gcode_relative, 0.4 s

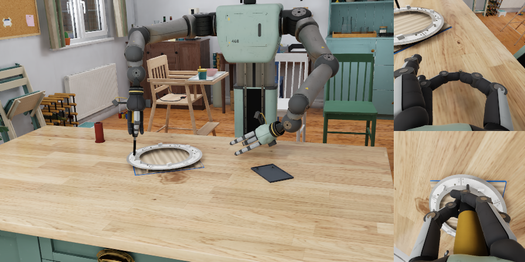R 681 -352 126, 28 4 -96, -82 -51 -26, 21, tips 0 -2 143, 23 -7 141, 0 36 147, -23 -10 140. L 517 63 51, -30 -82 -49, -94 34 0, 0, tips 0 9 129, 23 -78 145, 0 -5 130, -23 -78 145. Base. Camera 2227 393 622, -91 -29 -28, -29 96 -4

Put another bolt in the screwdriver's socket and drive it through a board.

T1 G91 G1 X15.8 Y-2.6 Z-3.3 A1.6 B8.2 C0.1 S6.0
M100 (base) 0.1 0.0 0.0
